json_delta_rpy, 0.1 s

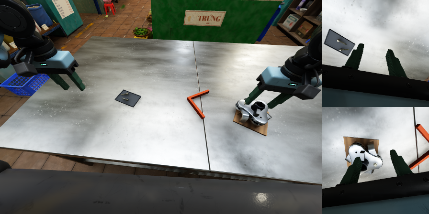R 462 -327 152, 0 0 -100, 19 98 0, 62. L 489 333 171, 1 0 -100, -1 100 0, 49. Base. Camera 211 4 458, 57 3 -82, 5 -100 0

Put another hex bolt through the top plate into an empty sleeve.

{"base": {"forward": 0.3, "left": 14.1, "turn_left": 0.0}}
